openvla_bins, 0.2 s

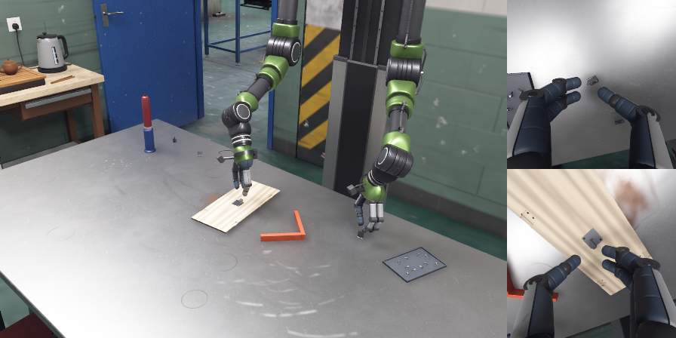R -35 61 1547, -2 88 47, -33 -45 83, 30, tips 0 -24 146, 12 23 146, -12 23 146. L 329 166 1415, -13 94 31, -31 -34 89, 23, tips 0 18 140, 12 -23 144, -12 -23 144. Base. Camera 836, 2 -89 -46

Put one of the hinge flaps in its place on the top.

128 128 128 128 128 128 61 128 128 128 128 128 128 128 128 128 128 129 128 128 127 128 0 128 124 128 128 133 127 128 133 127 128 128 128
